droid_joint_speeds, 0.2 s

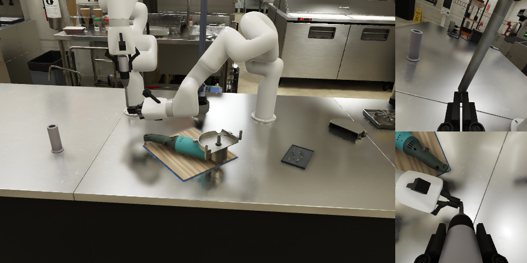R joints 7 -58 -2 148 1 79 -12, 301 -300 315, 18 6 -98, 31 -95 -1, 37. L joints 25 40 36 117 135 47 -156, 297 -277 122, -4 -99 -11, -94 0 34, 2. Camera 1468 48 674, -88 -3 -48, -5 100 3

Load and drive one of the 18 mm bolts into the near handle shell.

[0.00, 0.00, 0.00, 0.00, 0.00, 0.00, 0.00, 1.00, 0.06, -0.04, -0.06, 0.02, 0.07, 0.03, -0.29, 1.00]
